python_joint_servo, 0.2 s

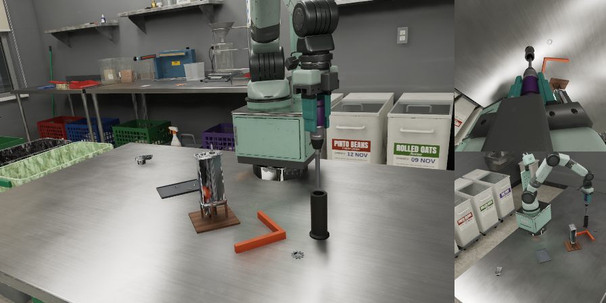R joints -25 29 17 103 -10 50 -22, 379 258 278, 0 0 -100, 92 -38 0, 32. Camera 1164 505 480, -81 -50 -29, -50 86 -9
arm.servo_j([-0.431, 0.508, 0.290, 1.789, -0.182, 0.870, -0.376])
arm.gripper.move(0.032)

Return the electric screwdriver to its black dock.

arm.servo_j([-0.435, 0.530, 0.284, 1.803, -0.191, 0.834, -0.369])
arm.gripper.move(0.000)
